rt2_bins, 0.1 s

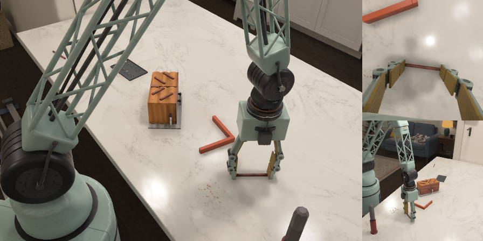R 346 -448 22, 0 0 -100, 27 -96 0, 98. Base. Camera -384 -426 822, 73 20 -65, 26 -97 0

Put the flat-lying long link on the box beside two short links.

0 130 131 133 129 128 132 119 128 128 128
